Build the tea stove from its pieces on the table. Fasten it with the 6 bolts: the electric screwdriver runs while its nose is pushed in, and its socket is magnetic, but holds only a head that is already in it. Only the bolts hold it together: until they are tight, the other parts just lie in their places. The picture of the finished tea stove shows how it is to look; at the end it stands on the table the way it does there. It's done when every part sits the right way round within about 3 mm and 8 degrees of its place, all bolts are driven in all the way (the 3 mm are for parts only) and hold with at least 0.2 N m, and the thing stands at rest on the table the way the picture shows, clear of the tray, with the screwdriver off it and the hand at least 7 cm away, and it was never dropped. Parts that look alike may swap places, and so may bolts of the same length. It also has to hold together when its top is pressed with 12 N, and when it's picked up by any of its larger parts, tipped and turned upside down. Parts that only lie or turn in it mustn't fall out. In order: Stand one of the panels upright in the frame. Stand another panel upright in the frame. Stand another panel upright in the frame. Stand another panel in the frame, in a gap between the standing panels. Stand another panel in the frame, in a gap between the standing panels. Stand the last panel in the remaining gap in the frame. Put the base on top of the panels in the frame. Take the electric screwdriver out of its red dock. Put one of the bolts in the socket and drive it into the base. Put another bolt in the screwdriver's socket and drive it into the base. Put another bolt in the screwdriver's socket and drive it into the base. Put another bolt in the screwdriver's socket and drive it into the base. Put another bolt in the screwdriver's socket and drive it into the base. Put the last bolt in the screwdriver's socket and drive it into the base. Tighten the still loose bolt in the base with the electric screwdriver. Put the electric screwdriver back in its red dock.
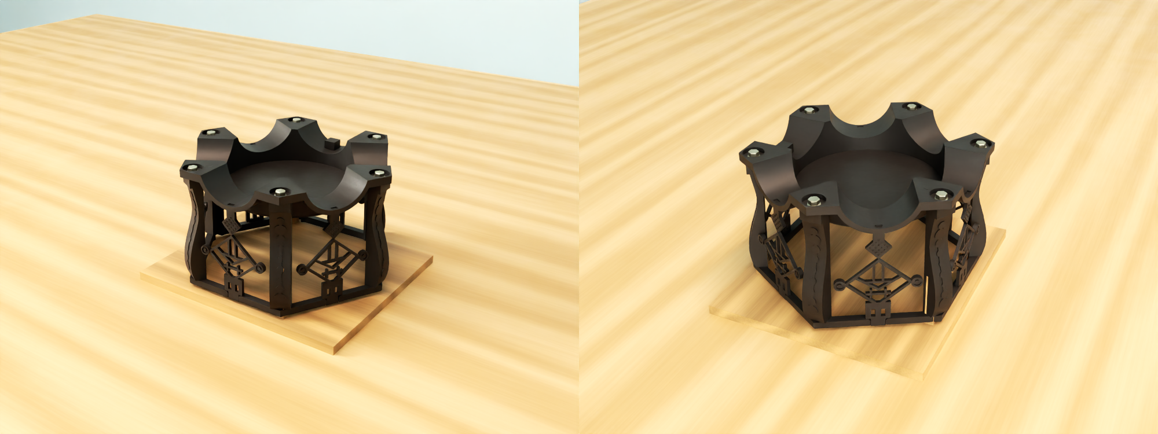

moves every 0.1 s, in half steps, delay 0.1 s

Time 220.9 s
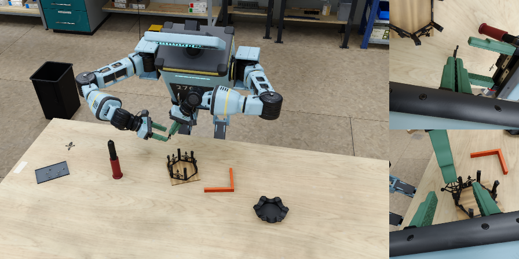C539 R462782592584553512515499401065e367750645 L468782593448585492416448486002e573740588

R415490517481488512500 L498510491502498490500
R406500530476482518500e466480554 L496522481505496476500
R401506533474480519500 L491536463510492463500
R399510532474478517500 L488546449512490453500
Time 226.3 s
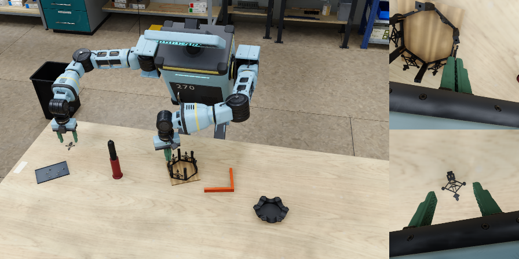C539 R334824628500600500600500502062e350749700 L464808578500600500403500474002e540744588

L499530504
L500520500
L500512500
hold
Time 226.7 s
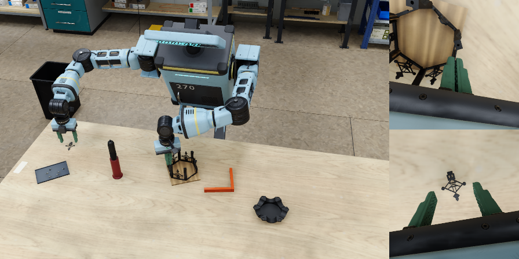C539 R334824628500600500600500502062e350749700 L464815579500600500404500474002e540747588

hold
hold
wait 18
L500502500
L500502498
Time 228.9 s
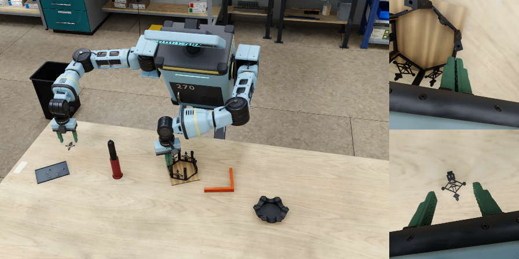C539 R334824628500600500600500502062e350749700 L464816579500600500404500474002e540748588

L500502498
L498502498
L498504498
L500504498
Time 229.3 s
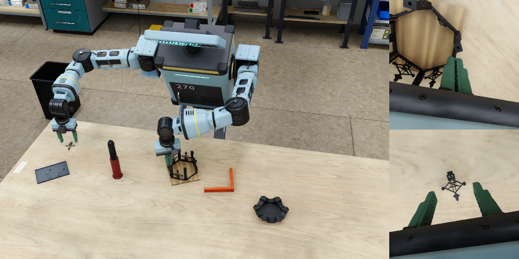C539 R334824628500600500600500502062e350749700 L464816578500600500404500474002e540748588

L502504498
L502504498
L500504498
hold
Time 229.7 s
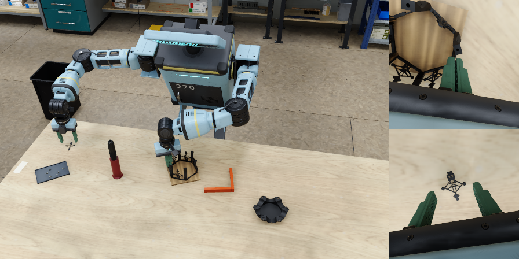C539 R334824628500600500600500502062e350749700 L464817578500600500404500474002e540749588

hold
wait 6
L500500500500498500500
hold
L500502502500498500500
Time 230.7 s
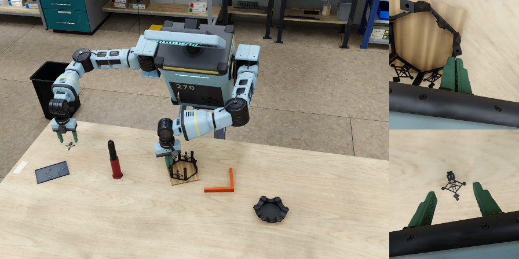C539 R334824628500600500600500502062e350749700 L464817578500600500404500473002e540749588

L500502502500496500500
L499502504500494500500
L500502502500494500500
L502502502
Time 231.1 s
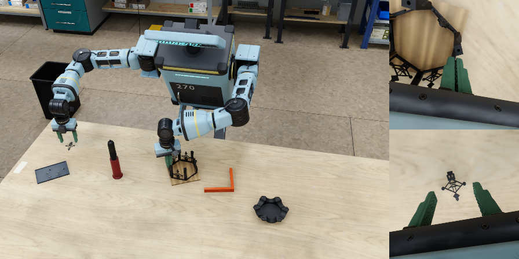C539 R334824628500600500600500502062e350749700 L464818578500600500405500470002e540749588

hold
L502504502
hold
hold
hold
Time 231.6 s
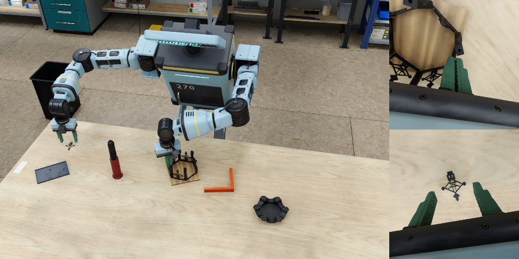C539 R334824628500600500600500502062e350749700 L464818578499600499405499469002e540749588

L502504502502498498515
L502504502502498498513
hold
hold
hold
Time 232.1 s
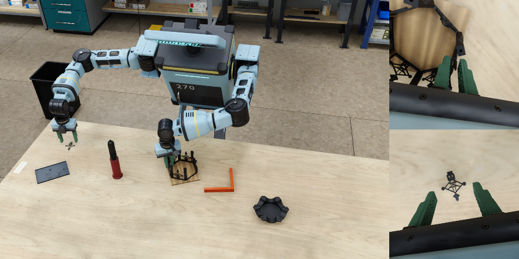C539 R334824628500600500600500502062e350749700 L465818579500600500405500468015e540749588

hold
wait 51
L500498500
R500506498 L500492500
R498512498500498500500 L500484500
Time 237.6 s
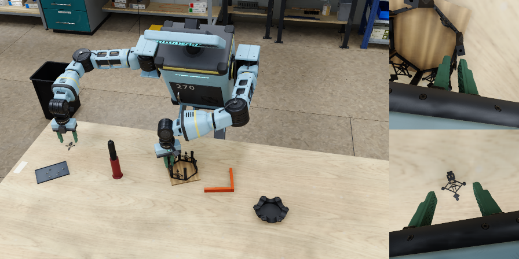C539 R334824627500600500600500502062e350749700 L465818579500600500405500468015e540749588

R498520498 L500470500
R498524498500498500500 L500458500
R498524498 L498452500
R500518498500498500500 L498454502
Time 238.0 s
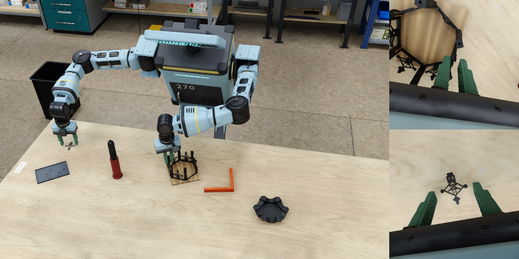C539 R333828627500600500600500503062e350750699 L465811579500600500405500468015e540746588

R500512498 L498464502
R500508500 L500480500
L500490500
hold
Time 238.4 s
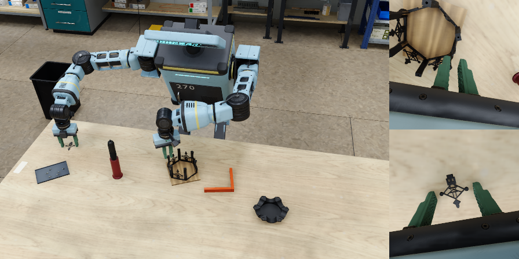C539 R333831627500600500600500504062e350751698 L464804579500600500405500468015e540742588

hold
R500502500500500500482
hold
hold
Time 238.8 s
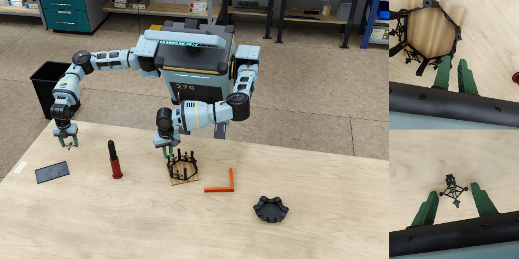C539 R334831627500600500600500504049e350751698 L464804579500600500405500468015e540742588

hold
hold
R498500500500500500495
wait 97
L500500500500500500505
R500496500 L501494504497500504500
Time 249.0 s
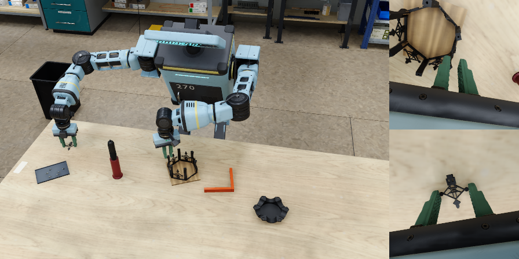C539 R333831627500600500600500504047e350751698 L464804579500600500405500468015e540742588

R502488500 L506484511496498509500
R508468500500496498500 L512464521492494519500
R517448495501490494500 L518444532488490528500
R530432492502482490500 L524430542485488536500
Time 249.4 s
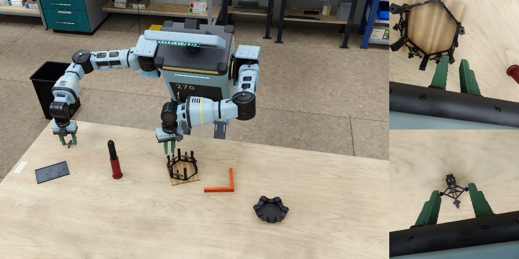C539 R334826626501600500600499506047e350750699 L466798582490599495407489466020e547740587

R543422490503474486500 L530422545484488540500e595464505
R551416488503468484500 L530422543484488538500
R556414487504464482500 L528428541486488536500
R558416485504464480500 L522446531490490529500
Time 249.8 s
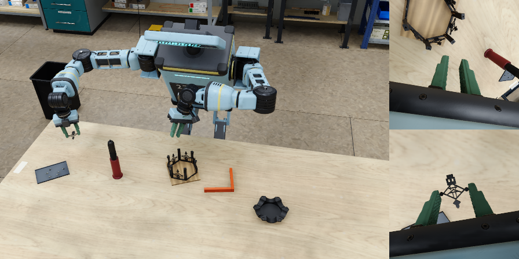C539 R344808624511599503596489527047e350748699 L472782592463591481418459460020e566733588

R560420484504464480500e501488467 L514466519492494517500
R561422482504462480500 L507482507496498507500
R561422482504462480500 L502494502
R565430483502464480500
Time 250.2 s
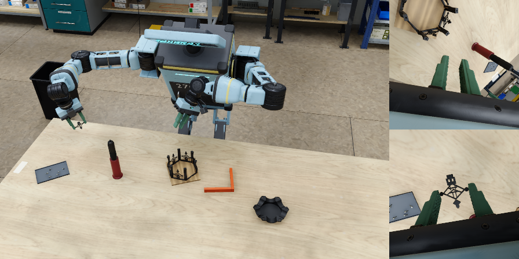C539 R357790620524597510582475552047e350746692 L475775595454585475425448459020e575730590

R571440480500466480500 L500500500500500500500
R584458478496468479500e506492460
R593474476493468476500
R601484476491468476500
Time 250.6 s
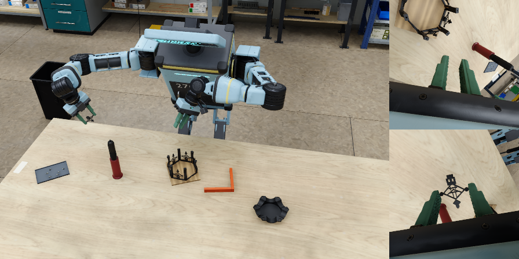C539 R372779616533593516564466569047e351745683 L475775595454585475425448459020e576730590

R603494474493470476500e509506457
R603494474491470474500
R603494476491468474500
R602494478491468474500
